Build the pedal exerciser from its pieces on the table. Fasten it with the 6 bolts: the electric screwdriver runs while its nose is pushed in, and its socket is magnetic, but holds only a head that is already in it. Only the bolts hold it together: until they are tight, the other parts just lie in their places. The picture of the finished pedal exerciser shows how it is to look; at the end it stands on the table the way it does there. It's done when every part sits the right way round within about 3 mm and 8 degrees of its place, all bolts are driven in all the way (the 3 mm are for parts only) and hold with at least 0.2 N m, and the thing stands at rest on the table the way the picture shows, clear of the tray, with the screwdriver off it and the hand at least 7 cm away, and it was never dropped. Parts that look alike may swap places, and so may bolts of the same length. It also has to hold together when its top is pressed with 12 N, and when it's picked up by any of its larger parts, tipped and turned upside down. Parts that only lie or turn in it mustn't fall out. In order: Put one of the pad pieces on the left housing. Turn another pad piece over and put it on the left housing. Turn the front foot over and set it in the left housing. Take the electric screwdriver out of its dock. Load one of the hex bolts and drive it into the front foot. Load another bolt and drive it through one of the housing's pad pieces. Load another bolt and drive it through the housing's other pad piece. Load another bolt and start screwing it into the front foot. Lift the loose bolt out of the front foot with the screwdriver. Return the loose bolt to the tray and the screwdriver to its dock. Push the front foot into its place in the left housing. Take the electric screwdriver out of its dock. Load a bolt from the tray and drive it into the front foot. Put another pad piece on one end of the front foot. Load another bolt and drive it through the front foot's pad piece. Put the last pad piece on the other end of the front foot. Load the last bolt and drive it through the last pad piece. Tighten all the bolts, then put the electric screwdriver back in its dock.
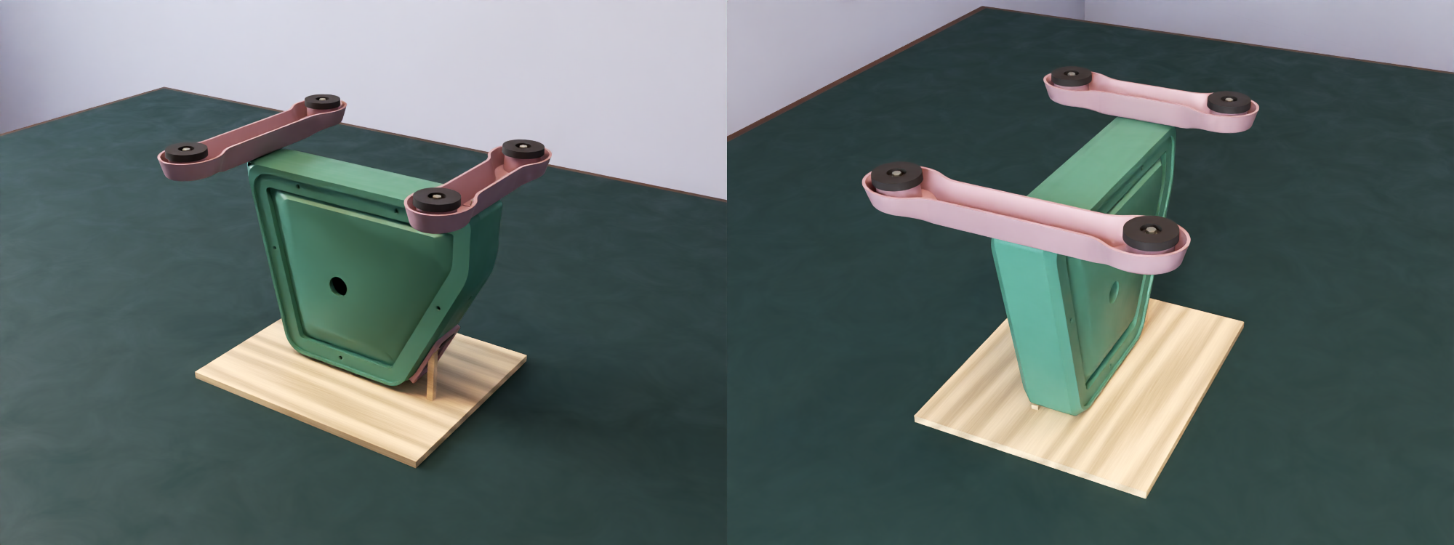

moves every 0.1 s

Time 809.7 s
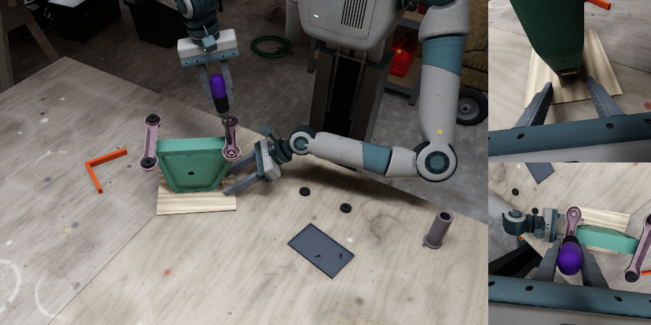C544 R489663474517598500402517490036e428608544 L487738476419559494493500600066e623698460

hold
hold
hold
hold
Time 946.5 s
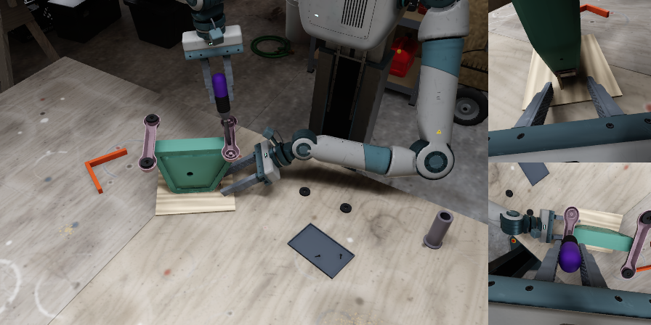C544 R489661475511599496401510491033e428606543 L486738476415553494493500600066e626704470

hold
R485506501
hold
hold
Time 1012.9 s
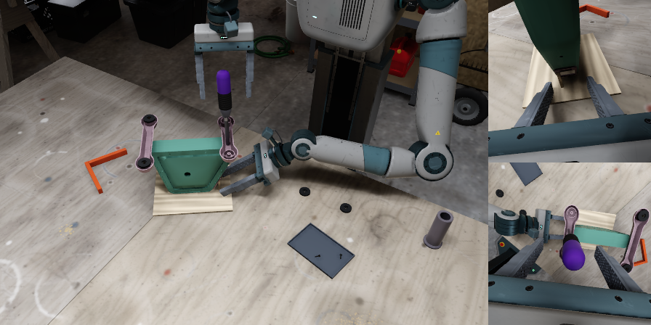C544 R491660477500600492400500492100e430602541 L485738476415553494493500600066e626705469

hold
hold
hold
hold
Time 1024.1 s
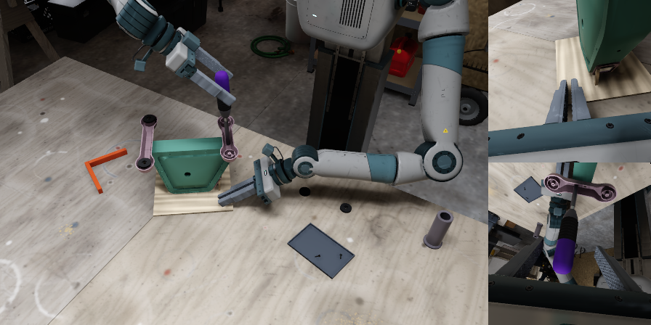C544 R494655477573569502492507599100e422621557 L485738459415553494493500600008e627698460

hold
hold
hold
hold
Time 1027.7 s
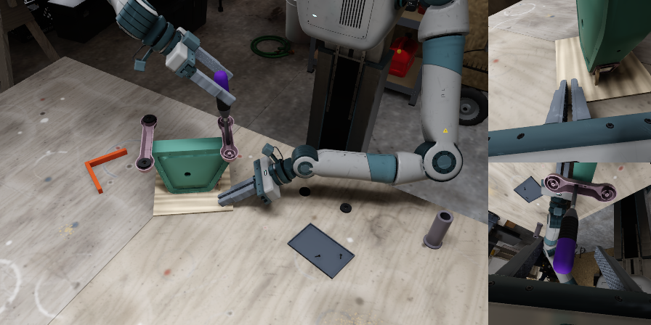C544 R494655477573569502492507599100e422621557 L485738459415553494493500600008e627698460

hold
hold
hold
hold
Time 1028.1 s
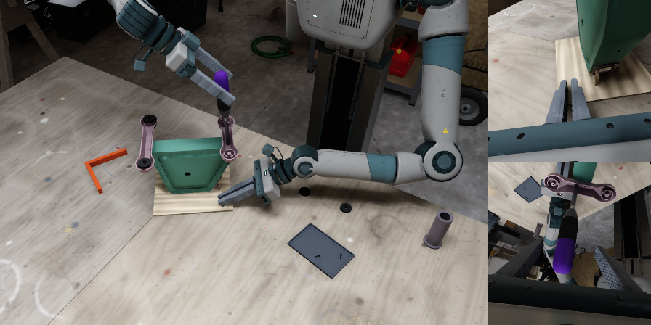C544 R494655477573569502492507599100e422621557 L485738459415553494493500600008e627698460

hold
hold
hold
hold
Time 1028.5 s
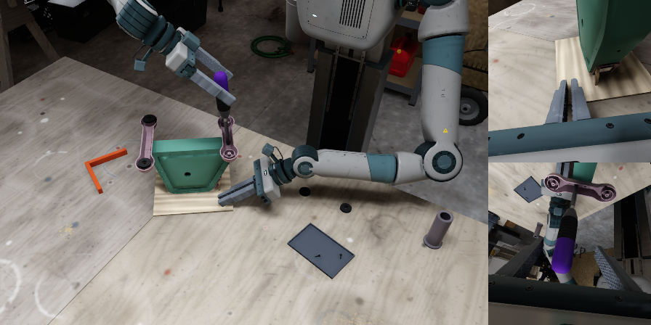C544 R494655477573569502492507599100e422621557 L485738459415553494493500600008e627698460

hold
hold
hold
hold
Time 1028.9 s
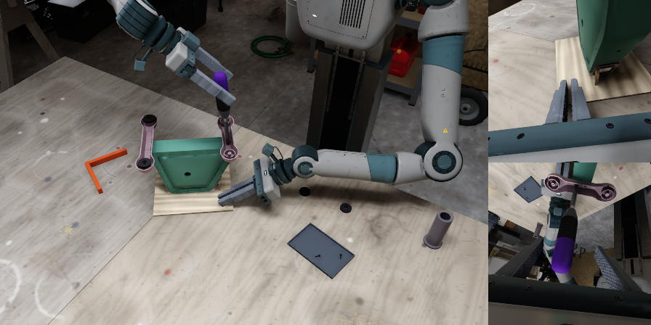C544 R494655477573569502492507599100e422621557 L485738459415553494493500600008e627698460

hold
hold
hold
hold
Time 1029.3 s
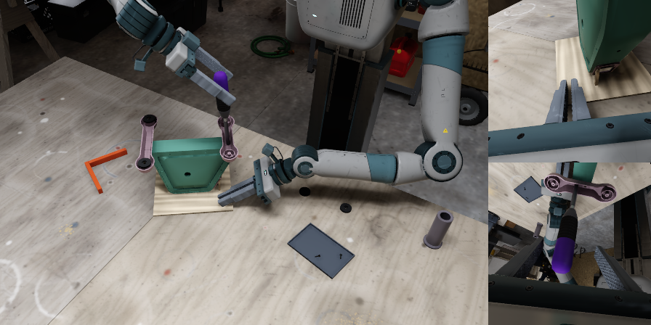C544 R494655477573569502492507599100e422621557 L485738459415553494493500600008e627698460

hold
hold
hold
hold
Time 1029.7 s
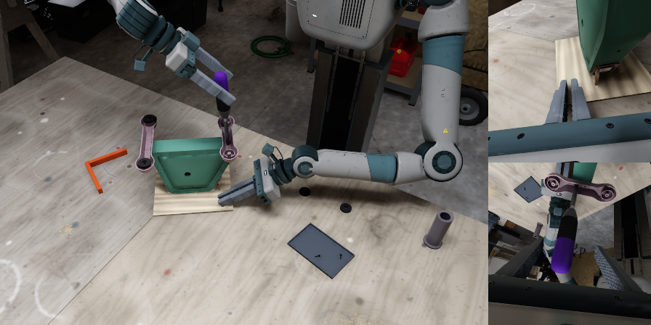C544 R494655477573569502492507599100e422621557 L485738459415553494493500600008e627698460

hold
hold
hold
hold
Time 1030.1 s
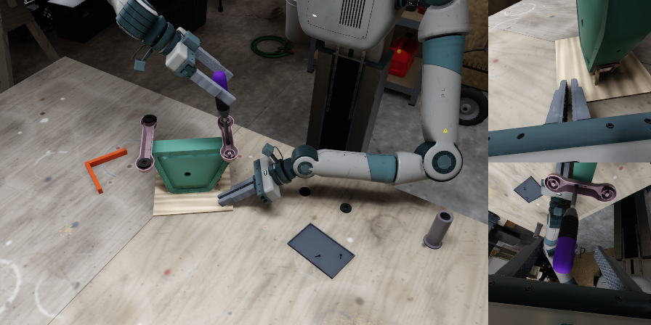C544 R494655477573569502492507599100e422621557 L485738459415553494493500600008e627698460

hold
hold
hold
hold
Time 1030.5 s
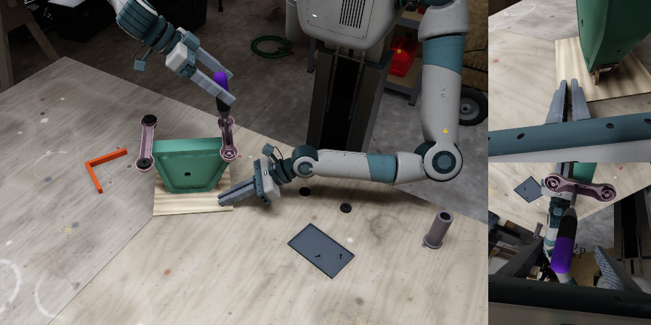C544 R494655477573569502492507599100e422621557 L485738459415553494493500600008e627698460

hold
hold
hold
hold
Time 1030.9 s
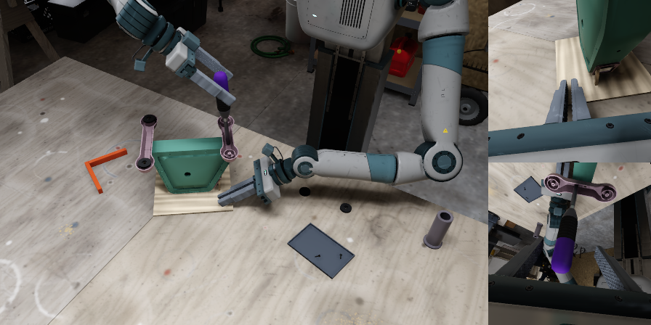C544 R494655477573569502492507599100e422621557 L485738459415553494493500600008e627698460

hold
hold
hold
hold
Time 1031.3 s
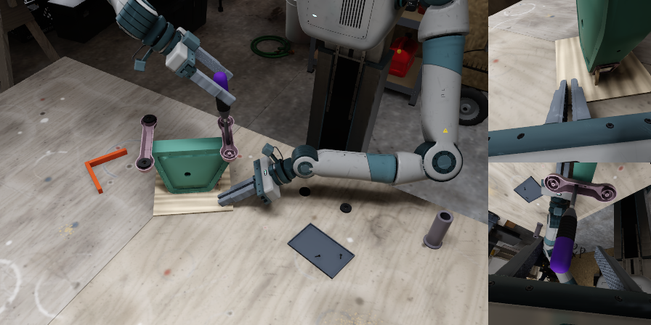C544 R494655477573569502492507599100e422621557 L485738459415553494493500600008e627698460

hold
hold
hold
hold
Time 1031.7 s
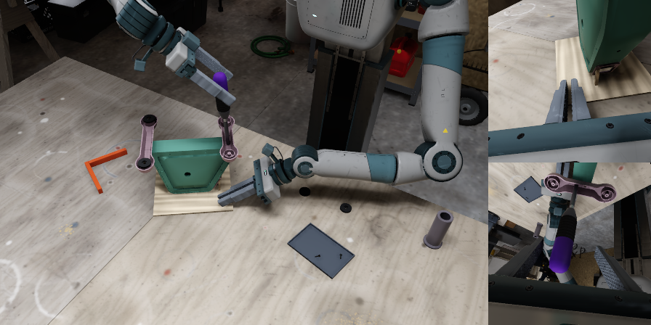C544 R494655477573569502492507599100e422621557 L485738459415553494493500600008e627698460

hold
hold
hold
hold
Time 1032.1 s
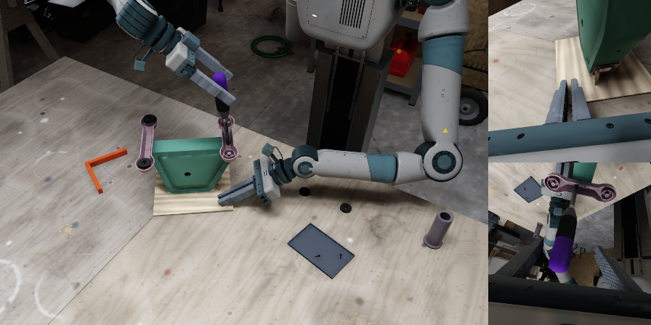C544 R494655477573569502492507599100e422621557 L485738459415553494493500600008e627698460

hold
hold
hold
hold
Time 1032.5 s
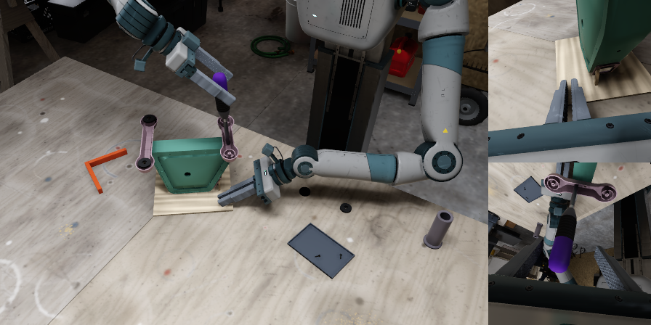C544 R494655477573569502492507599100e422621557 L485738459415553494493500600008e627698460

hold
hold
hold
hold
